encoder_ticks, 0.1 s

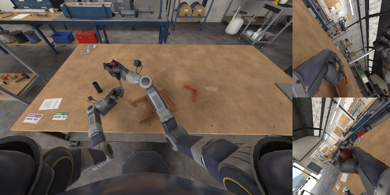R joints -26 34 -5 80 67 -39 32, 507 224 370, -23 97 3, 97 23 6, 0, tips 35 65 102, 20 38 68, 6 37 68, -10 32 64, -22 31 61. L joints 7 16 23 60 95 -83 -10, 520 152 168, 0 -98 20, -100 0 0, 0, tips 18 -41 106, 19 -53 108, 6 -45 63, -10 -43 56, -22 -42 51. Torso joints 608. Base. Head 0 55. Camera 106 1 698, 57 0 -82, 0 -100 0
1749,2430,1989,2955,2811,1609,2418,0,35,65,102,20,38,68,6,37,68,-10,32,64,-22,31,61,2132,2231,2314,2726,3130,1099,1933,0,18,-41,106,19,-53,108,6,-45,63,-10,-43,56,-22,-42,51,608,0,0,2048,2047,2673

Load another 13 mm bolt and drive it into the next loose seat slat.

1751,2427,1989,2953,2817,1609,2406,0,34,69,99,21,46,55,5,43,58,-11,41,55,-23,42,48,2131,2231,2314,2727,3130,1100,1933,0,20,-57,96,22,-38,97,6,-45,63,-11,-43,56,-21,-42,51,608,0,0,2048,2047,2673
